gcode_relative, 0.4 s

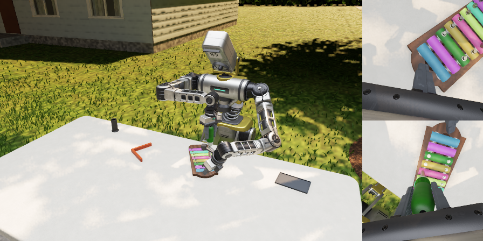R 340 64 156, 0 0 -100, 90 -44 0, 36. L 483 114 29, -12 -52 -85, -97 23 -1, 0. Base. Camera 1456 612 835, -75 -50 -43, -54 84 -2

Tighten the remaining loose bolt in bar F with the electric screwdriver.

T1 G91 G1 X0.0 Y0.0 Z0.0 A0.0 B0.0 C0.0 S26.1
